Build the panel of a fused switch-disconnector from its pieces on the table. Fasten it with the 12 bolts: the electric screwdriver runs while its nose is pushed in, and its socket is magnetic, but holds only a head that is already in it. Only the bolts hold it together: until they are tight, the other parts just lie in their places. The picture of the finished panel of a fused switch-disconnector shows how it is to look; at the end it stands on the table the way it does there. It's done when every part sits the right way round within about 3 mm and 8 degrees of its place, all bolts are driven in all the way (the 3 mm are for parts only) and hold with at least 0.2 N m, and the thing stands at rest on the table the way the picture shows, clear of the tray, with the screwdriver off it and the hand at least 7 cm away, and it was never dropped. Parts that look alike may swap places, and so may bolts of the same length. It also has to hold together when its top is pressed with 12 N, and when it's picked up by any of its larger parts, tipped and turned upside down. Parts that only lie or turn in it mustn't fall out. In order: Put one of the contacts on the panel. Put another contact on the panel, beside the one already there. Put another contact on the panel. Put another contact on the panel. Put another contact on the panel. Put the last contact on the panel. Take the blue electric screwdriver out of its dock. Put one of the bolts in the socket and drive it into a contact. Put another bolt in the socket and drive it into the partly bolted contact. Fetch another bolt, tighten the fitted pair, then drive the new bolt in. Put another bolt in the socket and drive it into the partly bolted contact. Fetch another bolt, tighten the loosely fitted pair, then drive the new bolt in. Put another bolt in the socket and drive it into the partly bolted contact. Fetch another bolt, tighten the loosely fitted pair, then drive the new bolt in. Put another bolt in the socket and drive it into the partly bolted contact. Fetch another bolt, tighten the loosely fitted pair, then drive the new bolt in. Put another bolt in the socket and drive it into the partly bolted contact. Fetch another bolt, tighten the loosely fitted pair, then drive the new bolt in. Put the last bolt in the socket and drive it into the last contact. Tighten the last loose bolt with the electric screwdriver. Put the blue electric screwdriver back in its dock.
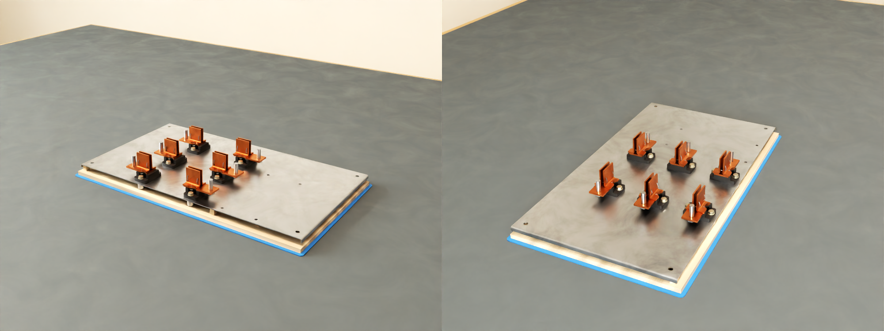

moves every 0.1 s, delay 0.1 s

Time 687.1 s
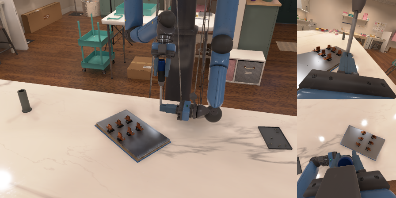C531 R519624497489585449403502523035e488607589 L519664501403501523523500597003e589604539

R500499501
R500501501 L500500501
R500502500
R500504500 L500499500500500501500
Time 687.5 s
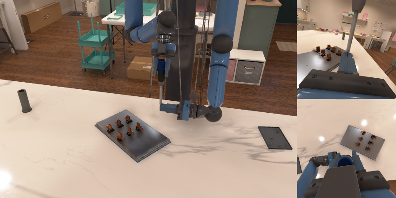C531 R519624497489585449403501523035e488607589 L519664501403501523523500597003e589604539

R500505500
R500505501 L500498500
R499505501
R499505501
